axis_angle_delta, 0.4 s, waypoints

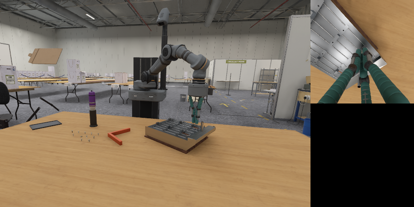R 511 429 849, 1 0 -100, -86 52 0, 6. Base. Camera 1297 353 1086, -97 -18 -19, -19 98 2

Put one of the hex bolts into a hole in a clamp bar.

position: -0.2 -0.2 -0.4; rotation: 0.18 -0.98 0.04 1.0; gripper: 0.0
base: 0.0 0.0 0.0
